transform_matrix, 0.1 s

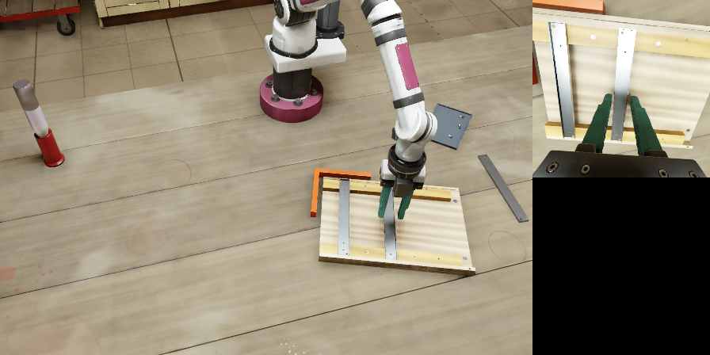R 454 81 806, 1 0 -100, 37 93 0, 29. Camera 1045 -352 1668, -65 18 -74, 26 97 0
matrix: -0.928 0.371 0.007 0.454 0.371 0.929 -0.003 0.081 -0.008 0.000 -1.000 0.806; gripper: 0.029

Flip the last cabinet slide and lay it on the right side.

matrix: -0.933 0.359 0.009 0.450 0.359 0.933 -0.013 0.092 -0.013 -0.009 -1.000 0.819
